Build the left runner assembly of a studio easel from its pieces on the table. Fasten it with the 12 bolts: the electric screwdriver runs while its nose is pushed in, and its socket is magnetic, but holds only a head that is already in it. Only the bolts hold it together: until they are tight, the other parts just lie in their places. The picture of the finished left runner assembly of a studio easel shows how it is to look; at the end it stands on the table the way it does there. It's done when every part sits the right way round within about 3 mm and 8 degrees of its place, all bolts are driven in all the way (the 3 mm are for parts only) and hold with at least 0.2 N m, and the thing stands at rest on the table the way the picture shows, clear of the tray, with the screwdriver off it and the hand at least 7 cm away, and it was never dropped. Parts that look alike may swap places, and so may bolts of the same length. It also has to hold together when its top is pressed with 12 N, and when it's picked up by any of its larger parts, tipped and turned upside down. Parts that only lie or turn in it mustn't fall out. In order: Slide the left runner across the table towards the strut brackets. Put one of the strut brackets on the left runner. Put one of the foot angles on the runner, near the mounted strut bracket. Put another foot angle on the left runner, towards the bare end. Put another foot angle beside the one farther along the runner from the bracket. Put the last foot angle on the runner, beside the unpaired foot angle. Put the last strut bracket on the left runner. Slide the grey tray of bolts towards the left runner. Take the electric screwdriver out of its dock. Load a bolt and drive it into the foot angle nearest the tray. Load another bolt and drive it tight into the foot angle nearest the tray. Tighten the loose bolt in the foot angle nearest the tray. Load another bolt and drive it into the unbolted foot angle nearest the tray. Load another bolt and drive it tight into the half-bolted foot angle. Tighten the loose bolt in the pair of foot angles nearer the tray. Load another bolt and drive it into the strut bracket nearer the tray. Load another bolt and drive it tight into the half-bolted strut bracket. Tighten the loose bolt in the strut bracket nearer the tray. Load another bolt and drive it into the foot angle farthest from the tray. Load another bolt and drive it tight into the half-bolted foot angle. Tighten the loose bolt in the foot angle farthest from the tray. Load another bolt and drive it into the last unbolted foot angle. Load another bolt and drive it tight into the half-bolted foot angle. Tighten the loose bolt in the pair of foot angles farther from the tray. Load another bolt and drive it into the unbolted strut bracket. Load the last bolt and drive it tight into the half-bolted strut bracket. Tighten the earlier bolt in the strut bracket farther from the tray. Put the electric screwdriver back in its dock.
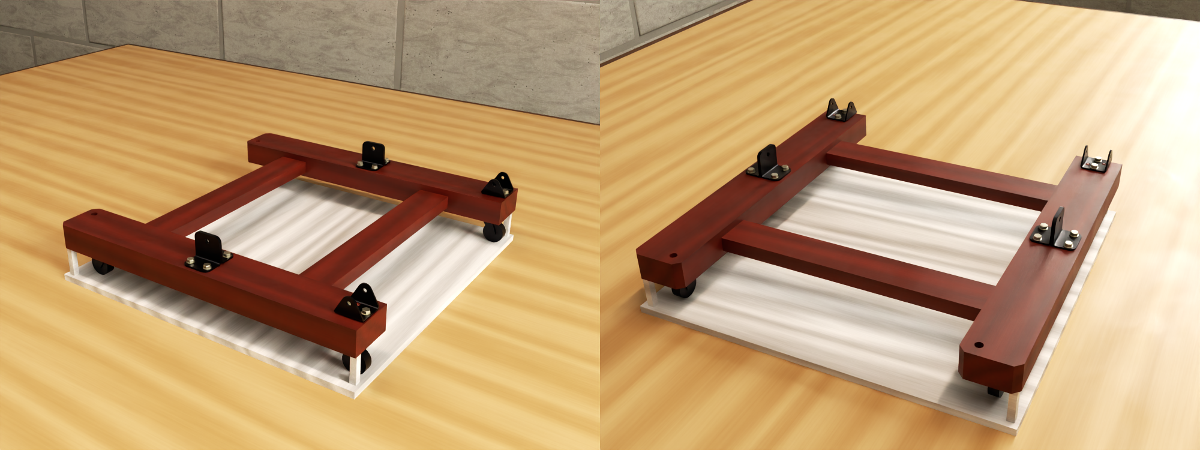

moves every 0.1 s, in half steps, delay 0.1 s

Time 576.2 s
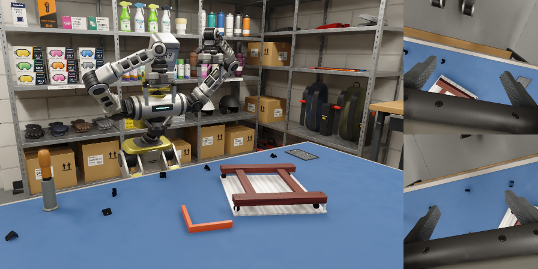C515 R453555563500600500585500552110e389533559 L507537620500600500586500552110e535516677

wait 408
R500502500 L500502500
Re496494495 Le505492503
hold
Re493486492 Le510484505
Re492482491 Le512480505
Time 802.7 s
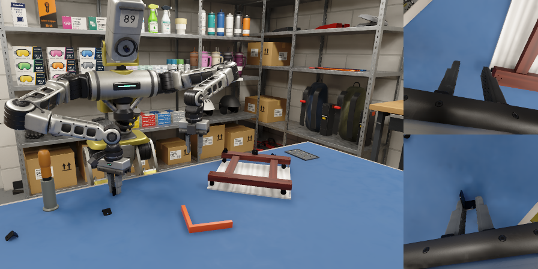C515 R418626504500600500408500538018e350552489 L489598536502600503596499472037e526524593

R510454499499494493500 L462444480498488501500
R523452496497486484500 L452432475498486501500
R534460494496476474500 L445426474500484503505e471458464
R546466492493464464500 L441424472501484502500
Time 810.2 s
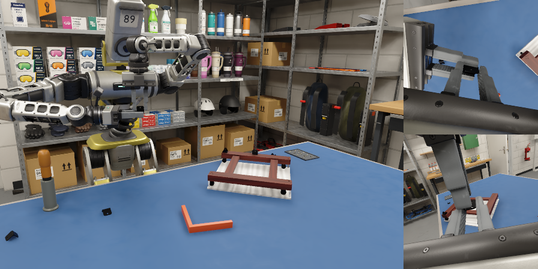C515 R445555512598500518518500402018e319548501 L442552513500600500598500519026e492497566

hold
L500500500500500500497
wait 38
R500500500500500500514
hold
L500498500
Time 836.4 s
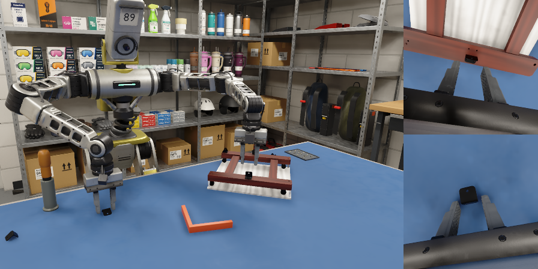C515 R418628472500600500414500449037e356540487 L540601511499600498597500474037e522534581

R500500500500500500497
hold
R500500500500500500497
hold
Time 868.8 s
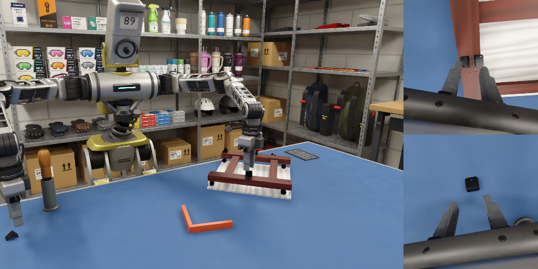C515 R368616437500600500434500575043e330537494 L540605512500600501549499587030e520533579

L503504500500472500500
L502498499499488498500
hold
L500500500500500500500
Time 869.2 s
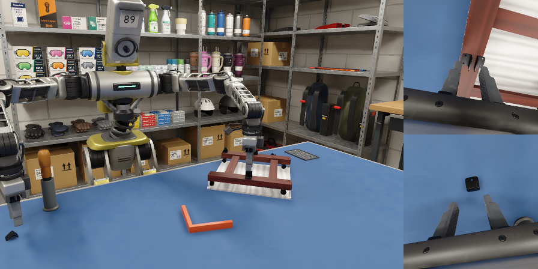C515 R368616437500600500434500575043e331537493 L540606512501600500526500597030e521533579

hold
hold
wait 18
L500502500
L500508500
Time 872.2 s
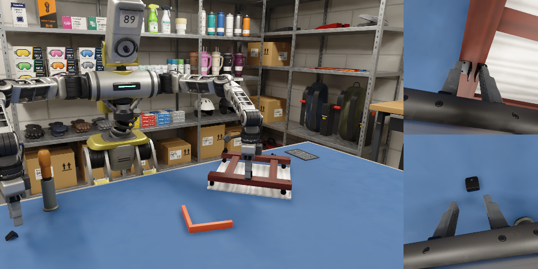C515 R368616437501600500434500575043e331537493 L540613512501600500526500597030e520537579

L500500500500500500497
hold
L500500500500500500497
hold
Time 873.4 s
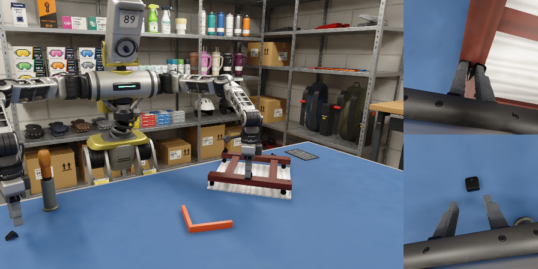C515 R368616437501600500434500575043e331537493 L540613512501600500526500597012e520537579

L500500500500500500497
hold
L500500500500500500497
hold
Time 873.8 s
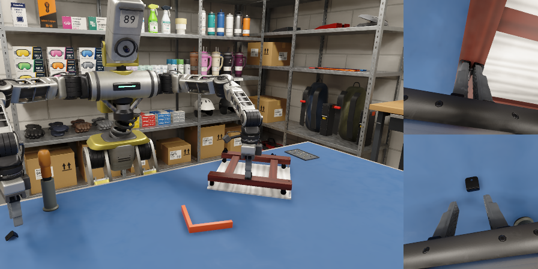C515 R368616437501600500434500575043e331537493 L540613512501600499526500596004e520537579

hold
L500500500500500500497
hold
hold
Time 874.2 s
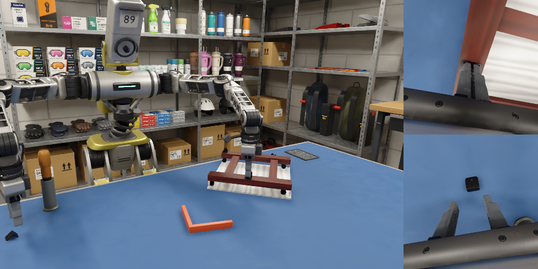C515 R368616437501600500434500575043e331537493 L540613512501600500526500597002e520537579

L500500500500500500507
hold
hold
L500500500500500500507
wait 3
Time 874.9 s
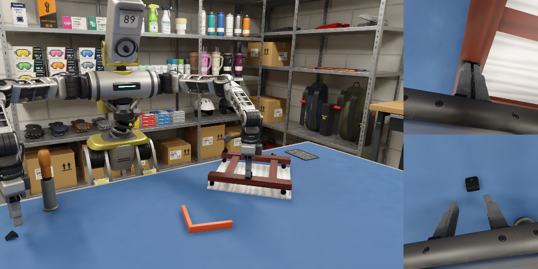C515 R368616437501600500434500575043e331537493 L540613512501600500526500597003e520537579

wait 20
L501500502
hold
hold
hold
hold
hold
hold
hold
hold
L500500500500500500514
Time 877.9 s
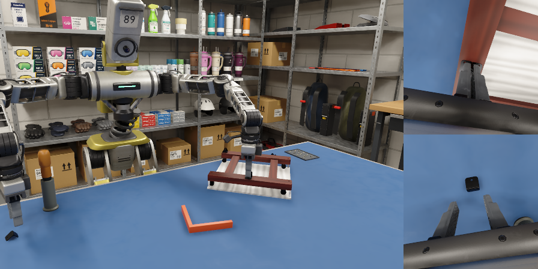C515 R368616437501600500434500575043e331537493 L540613512501600500526500597003e520537579

L500500500500500500513
hold
hold
L500498500500500500503
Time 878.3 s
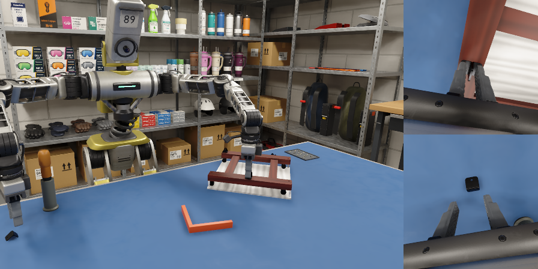C515 R368616437501600500434500575043e331537493 L540613512501600500526500597016e520537579

L500494500
L500484500500500500510
L500472500
L499462498500500500511
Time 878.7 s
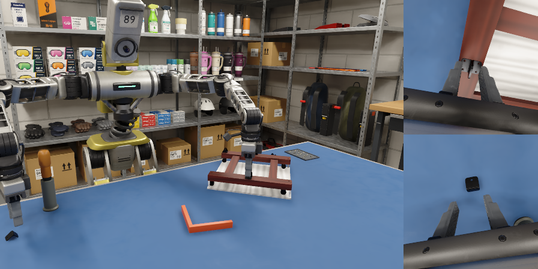C515 R368616437501600500434500575043e331537493 L540610512501600500526500597029e521536579

L499458498e500474503
L500462500500500500506
L501474502
L501484502
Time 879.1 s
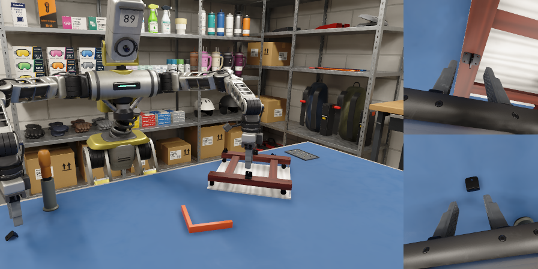C515 R368616437501600500434500575043e331536493 L540602512501600499526500597046e521531580

hold
hold
hold
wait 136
R497506500
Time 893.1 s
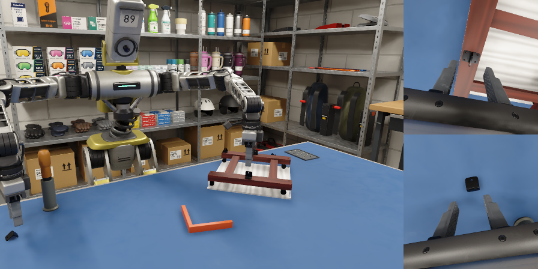C515 R368616437501600500434500575043e331536493 L540601512501600500526500597046e521531580

R496514501500502500503
R494526502498504501500
R494536502498506501497
R495538504500506500500
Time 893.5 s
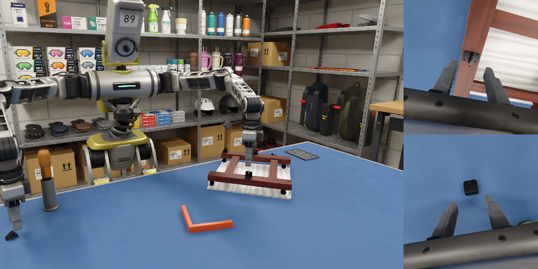C515 R367620437500600499435501576046e331538493 L540601512501600500526500597046e521531580

R497536503
R498526501
R500516500
hold
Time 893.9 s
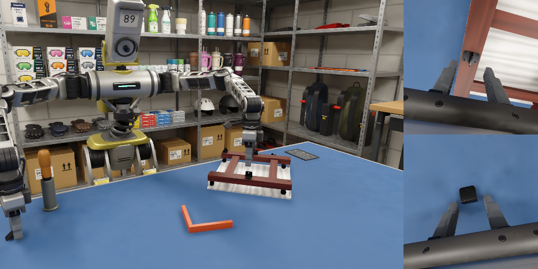C515 R366627438500600500437500578044e332541493 L540601512501600500526500597046e521531580

hold
R500500500500500500497
R500500500
R500500500500500500497
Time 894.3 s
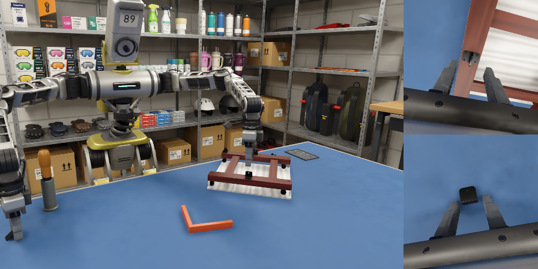C515 R367628438500600499437500578041e332541493 L540601512501600500526500597046e521531580

hold
R500500500500500500497
hold
R500500500500500500497
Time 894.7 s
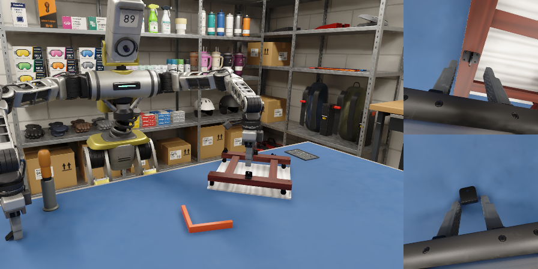C515 R367628438500600499437500578035e332541493 L540601512501600500526500597046e521531580

hold
R500500500500500500497
hold
R500500500500500500497
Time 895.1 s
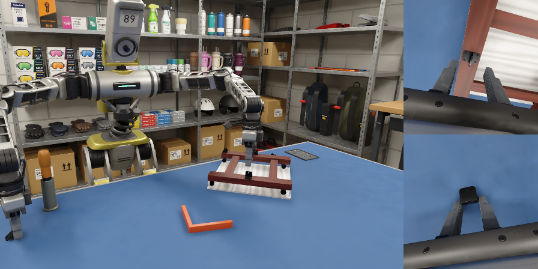C515 R367628438500600499437500578029e332541493 L540601512501600500526500597046e521531580

hold
R500500500500500500497
hold
R500500500500500500497
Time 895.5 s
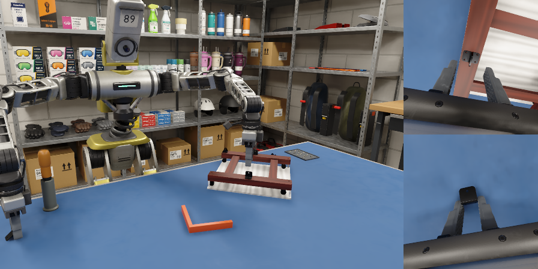C515 R367628438500600499437500578025e332541493 L540601512501600500526500597046e521531580

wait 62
R500498500
R501492502
R501482502
R501464502500498500500
R503448503500494500500 L499498498
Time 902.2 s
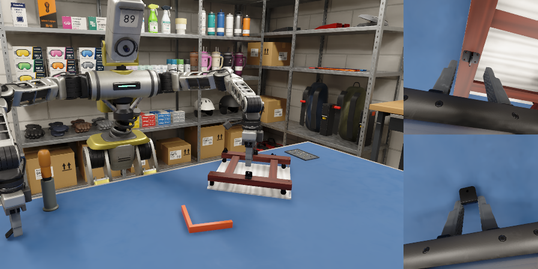C515 R367625438500600499437500578025e331540493 L540601512501600500526500597046e521531580

R509436511500486500500 L490494501500508500500
R517430520501476502500 L479486503500516500500
R526424530501466502500e484464509 L463472506500530500500
R536422538500458500500 L447458506499542498503
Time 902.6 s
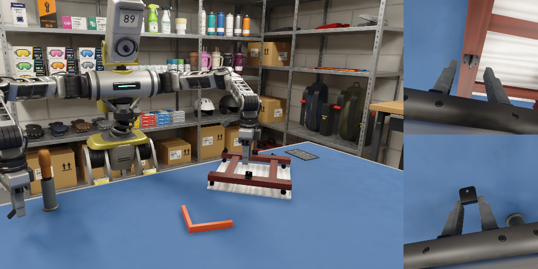C515 R370610441500600499427500568025e327535495 L537598512501600499535500594046e521529581

R540422540500454500500 L436448503496552495500
R540424537502452499500 L432446504496558493497
R540420537502452499500 L426442503492560491500
R539420538501452502500 L423442506486558491500
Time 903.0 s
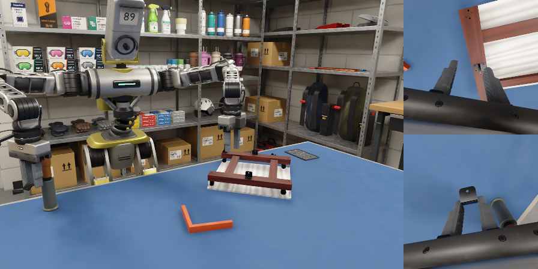C515 R378593449500600499407501538025e325528497 L522587513505600495570500572044e523522587

R540422540501450502500 L426444506484558490500
R544426541500448500500e513468502 L427444505484560490500e499474530
R545430543499446498500 L423444503483560493500
R545432543495446497500 L419442502482560495503
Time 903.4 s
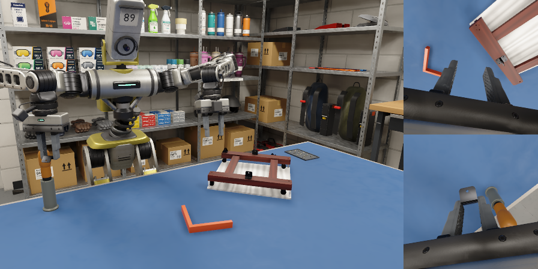C515 R388576458500600499400500499025e326522497 L505574515507598480594500533044e524515594

R550438542485444495500 L416440501480560499500
R553448539475442490500 L415444503482560500500
R555454539466440479500 L416442501481558503497e499488511
R558458542461438473500 L418440500480558504500
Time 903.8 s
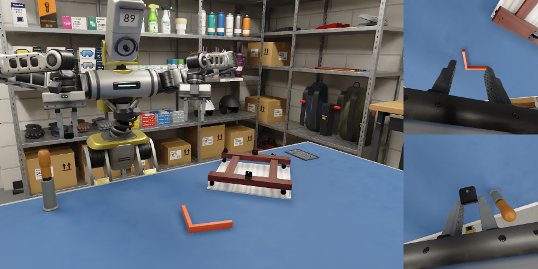C515 R399563467509598485410502456025e327517498 L487561515495593465599500487047e524513598

R564458545461438468500 L416440501481560506500
R569460549464438462500 L415444503482560510497
R569468551469436458500 L416444504484560512500
R566478554475436453500e459532523 L417446506484558512500e493500480
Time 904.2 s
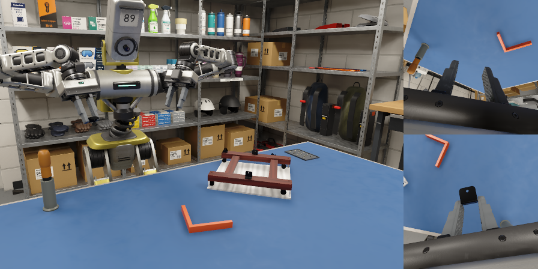C515 R414554478545584470442502419025e320520502 L468548516472587459583501445041e524512598

R564488555482436449500 L423460503488548511500
R563496557487438448500 L433478500492538509500
R554502553493446453500 L455500494495524507500
R548506549500452457500 L472514492497510503500
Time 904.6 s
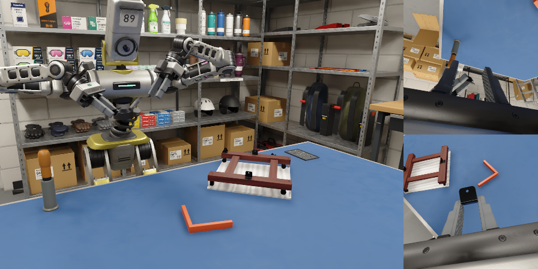C515 R428551491581558491487502401025e312528506 L452540517453581465560500420041e522513592

R542508545503454460500 L481518493498504501500
R537510542505458464500 L488516495
R535512541507458465500 L493512495
R534512542508458464500 L496508495
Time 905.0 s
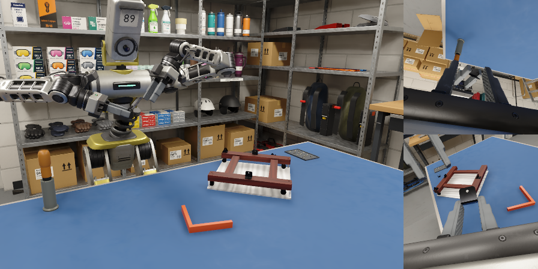C515 R437553501592532521522503402025e314535503 L448544515451580466557500418041e521514588

R534510548512456463500
R529506546514456464500 L500502500
R522504534510468472500
R513504521507480483500
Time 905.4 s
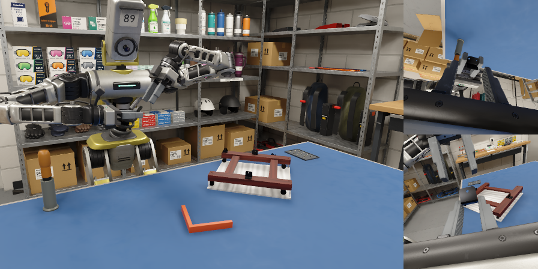C515 R444555510585505552552501415025e325551498 L448545515451580466557500418041e521515588

hold
hold
R500500500
hold
hold
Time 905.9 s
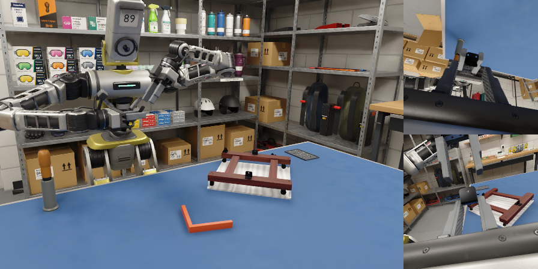C515 R445555512582500557557500418025e329555497 L448545515451580466557500418041e521515588

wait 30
L499502498
L496506495
L491510492502500499500
L487516488503500497500
L485520486
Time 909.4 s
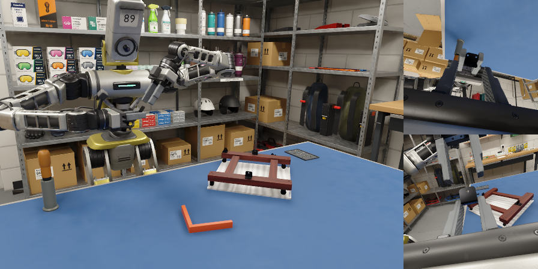C515 R445555512582500557557500418025e329555497 L447546514451580466557500418041e520515586

L488522489500500497500
L491518492
L493510495
L496506498e497494500
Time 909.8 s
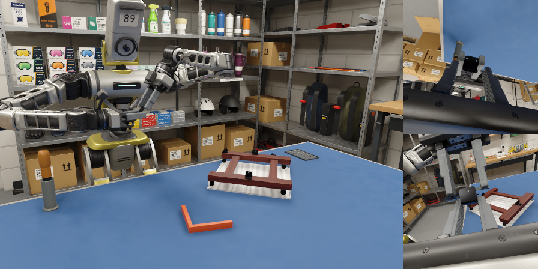C515 R445555512582500557557500418025e329555497 L444550512453582467557500418041e519515582

hold
hold
hold
L500500500500500500497
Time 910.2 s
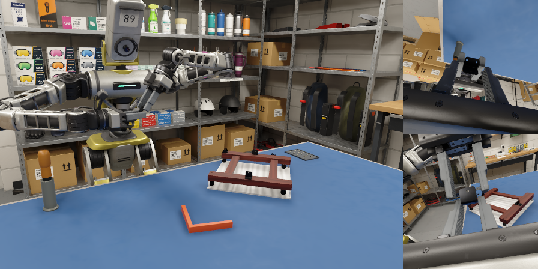C515 R445555512582500557557500418025e329555496 L444551511453582467557500418041e518515582

hold
L500500500500500500497
L500500500500500500497
L500500500500500500497
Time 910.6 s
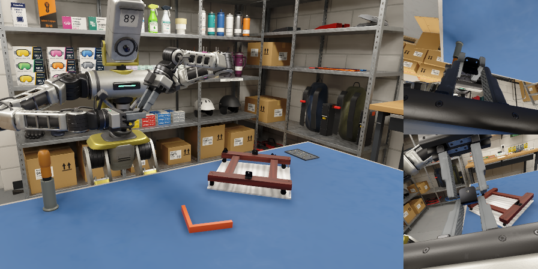C515 R445555512582500557557500418025e329555497 L444551511453582467557500418035e518515582

L500500500500500500497
L500500500500500500497
L500500500500500500497
L500500500500500500497
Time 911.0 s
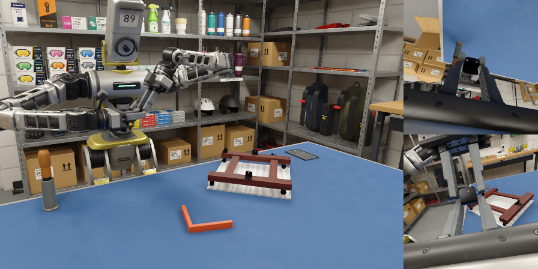C515 R445555512582500557557500418025e329555497 L444551511453582467557500418029e518515582

L500500500500500500497
L500500500500500500497
L500500500500500500497
L500500500500500500497
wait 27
R500500500500500500515
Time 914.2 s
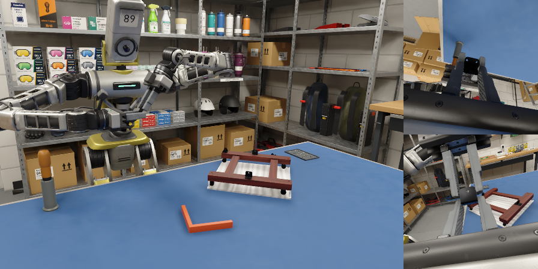C515 R445555512582500557557500418025e329555497 L444551511453582467557500418025e518515582

R500500500500500500514
hold
hold
L501498502
R493500495 L503492503
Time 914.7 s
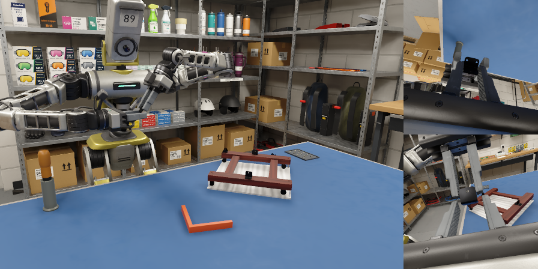C515 R445555512582500557557500418039e329555497 L444551511453582467557500418025e518515582

R484500490 L508486506500498500500
R471502482498500501500 L525484513502490499500
R462504475495500504500 L540488521505478496500
R448506468491500514500e465466512 L556502528511460491500
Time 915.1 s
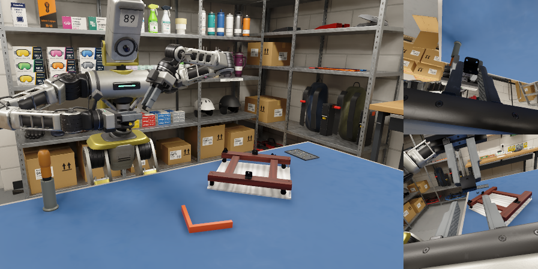C515 R440556509582501557557500418039e326555498 L448548514455582465562500422025e519514585

R437508465484498524500 L571518533516442488500
R429510464472498538500 L585532540521428487500e506470553
R423514464464500550504 L592540542524422487500
R417518463459500557500 L589542544525420492500
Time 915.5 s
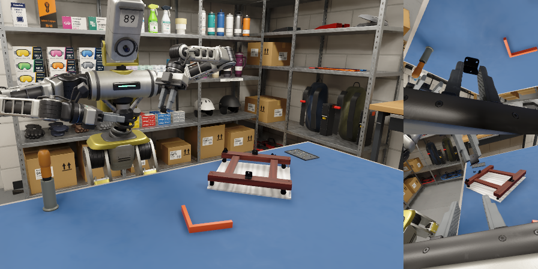C515 R425557501579529555557499418039e318546501 L465553521481590461591501458025e522509596

R415518460456500562497 L585542545526418496500
R412514457455500564500 L583540550527418500500e504494526
R409512457455500564500 L580540552527418503500
R409512457456500562500 L577538552527418506500
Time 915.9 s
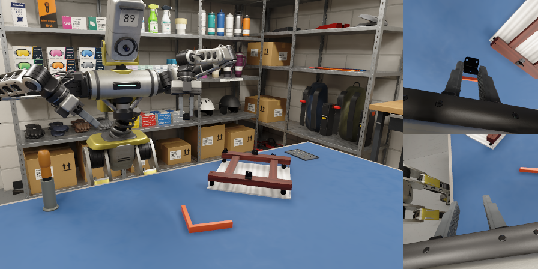C515 R406561493554576537557499418040e313536504 L484562532503597475598502520025e523507603

R411510458456500562500 L576540548525420510500
R419506462461498558500 L578540546519420513500e512522538
R433502466467498547500 L579540548513418512500
R452500475476498534505 L576538545509418511500
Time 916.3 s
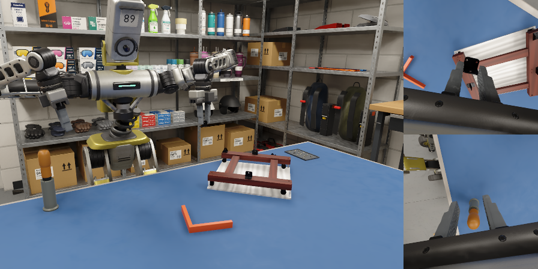C515 R387563484515598510557500418040e315532503 L501571543504600495568501574025e526511611

R470500487486498523500 L575538543507420508500
R486500493492500512496 L575536543504420505500e507528550
L575536543501420502500
L577534542500420500500e505542551
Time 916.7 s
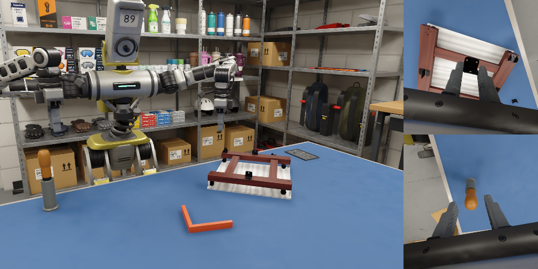C515 R381562481501600500557499418045e316531502 L518580552500600500511500599025e528518622

R501502502500498500507 L578536544502418499500
L579536545502418499500
L578536544499420498500
L578538541499420498500
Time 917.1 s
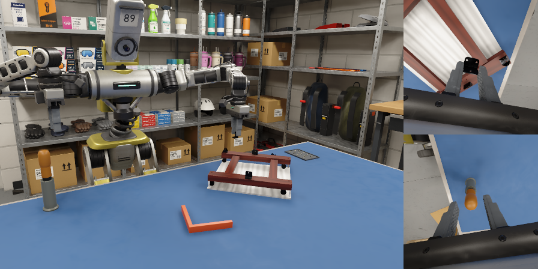C515 R381563481500600500558499418042e316531502 L535588562500600500450499587025e529527632

L577542539502420499500
L571542539500426497500
L563542535500436497500
L546540526499452498500
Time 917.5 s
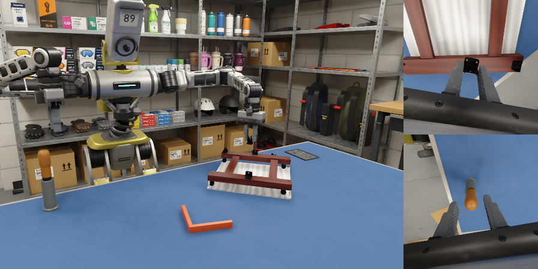C515 R382563481501600500558499418042e316531502 L552597571500600500411500545025e528532638

L529540515499470498500
L511532506499486498500
L501520502
L500510500e500510500
